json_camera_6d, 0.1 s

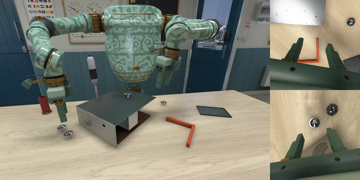R -273 94 485, 1 93 36, -43 -32 84, 54. L 124 -28 559, -13 87 47, 73 -23 64, 54. Base. Camera 364, -1 -94 -35
{"right": {"position": [-0.273, 0.094, 0.485], "rotation": [-0.903, 0.162, -0.399, -0.431, -0.323, 0.843], "gripper": 0.054}, "left": {"position": [0.124, -0.028, 0.559], "rotation": [-0.667, -0.428, 0.609, 0.733, -0.234, 0.638], "gripper": 0.054}, "base": [0.000, 0.000, 0.000]}

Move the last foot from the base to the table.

{"right": {"position": [-0.273, 0.094, 0.485], "rotation": [-0.903, 0.163, -0.398, -0.430, -0.322, 0.843], "gripper": 0.054}, "left": {"position": [0.109, -0.027, 0.564], "rotation": [-0.663, -0.414, 0.624, 0.739, -0.229, 0.633], "gripper": 0.054}, "base": [0.000, 0.000, 0.000]}
